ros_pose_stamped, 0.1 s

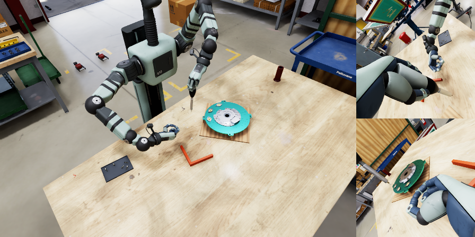R 441 -203 130, -52 85 -6, 83 49 -27, 0, tips 16 35 87, 16 45 88, 5 36 59, -8 34 52. L 450 -68 308, -6 -12 -99, -32 94 -10, 27, tips 12 -19 104, 19 -59 106, 5 -58 105, -8 -36 47. Base. Camera 1077 -656 983, -55 42 -72, 66 75 -7
right_pose: {position: {x: 0.4409, y: -0.2034, z: 0.1295}, orientation: {x: -0.439, y: -0.581, z: -0.248, w: 0.639}}
right_gripper: {position: 0.0000}
right_thumb: {thumb_x: 0.0155, thumb_y: 0.0347, thumb_z: 0.0868}
right_index: {index_x: 0.0165, index_y: 0.0447, index_z: 0.0875}
right_middle: {middle_x: 0.0054, middle_y: 0.0362, middle_z: 0.0586}
right_ring: {ring_x: -0.0085, ring_y: 0.0340, ring_z: 0.0523}
left_pose: {position: {x: 0.4499, y: -0.0679, z: 0.3078}, orientation: {x: 0.158, y: -0.985, z: 0.055, w: 0.042}}
left_gripper: {position: 0.0268}
left_thumb: {thumb_x: 0.0119, thumb_y: -0.0190, thumb_z: 0.1044}
left_index: {index_x: 0.0193, index_y: -0.0585, index_z: 0.1055}
left_middle: {middle_x: 0.0047, middle_y: -0.0581, middle_z: 0.1054}
left_ring: {ring_x: -0.0085, ring_y: -0.0362, ring_z: 0.0466}
base: {forward: 0.0000, left: 0.0000, turn_left: 0.000}

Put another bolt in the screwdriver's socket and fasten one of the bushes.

right_pose: {position: {x: 0.4357, y: -0.2268, z: 0.1301}, orientation: {x: -0.495, y: -0.579, z: -0.198, w: 0.617}}
right_gripper: {position: 0.0032}
right_thumb: {thumb_x: 0.0144, thumb_y: 0.0278, thumb_z: 0.0899}
right_index: {index_x: 0.0145, index_y: 0.0512, index_z: 0.0919}
right_middle: {middle_x: 0.0054, middle_y: 0.0362, middle_z: 0.0613}
right_ring: {ring_x: -0.0085, ring_y: 0.0340, ring_z: 0.0557}
left_pose: {position: {x: 0.4489, y: -0.0471, z: 0.3080}, orientation: {x: 0.166, y: -0.984, z: 0.049, w: 0.037}}
left_gripper: {position: 0.0118}
left_thumb: {thumb_x: 0.0144, thumb_y: -0.0489, thumb_z: 0.0934}
left_index: {index_x: 0.0172, index_y: -0.0413, index_z: 0.1000}
left_middle: {middle_x: 0.0052, middle_y: -0.0449, middle_z: 0.0996}
base: {forward: 0.0000, left: -0.0002, turn_left: 0.000}
